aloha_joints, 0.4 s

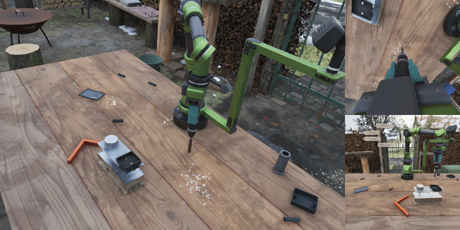R joints 27 11 82 101 -39 93 84, 238 253 261, -1 0 -100, -81 -59 1, 33. Camera 760 763 756, -53 -63 -56, -79 60 7
[0.469, 0.196, 1.434, 1.767, -0.677, 1.617, 1.462, 0.35]

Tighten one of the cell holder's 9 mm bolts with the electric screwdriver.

[0.314, 0.355, 1.212, 1.536, -0.889, 1.782, 1.498, 0.24]
